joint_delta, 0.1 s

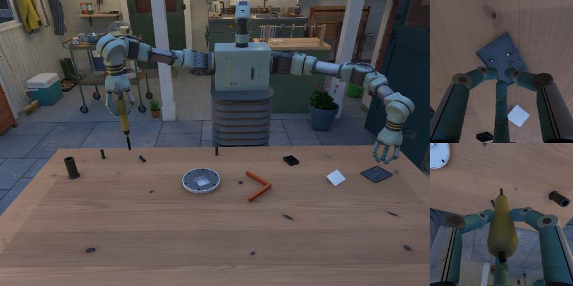R joints 130 60 -119 74 -118 126 -109, 484 -501 1071, 0 0 -100, -26 -97 0, 25, tips 0 -20 146, 19 11 145, -17 10 145. L joints 87 66 -98 64 -116 96 -5, 493 572 836, 0 0 -100, 90 44 0, 13, tips 0 15 147, 13 -7 146, -13 -7 146. Torso joints 305. Base. Camera 1535 -134 1545, -86 -1 -51, 0 100 -1

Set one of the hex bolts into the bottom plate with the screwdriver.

R496502498486502496486485t501529482i467478473m533481475 L506501498517492506514501t500500500i500500500m500500500 B499515501
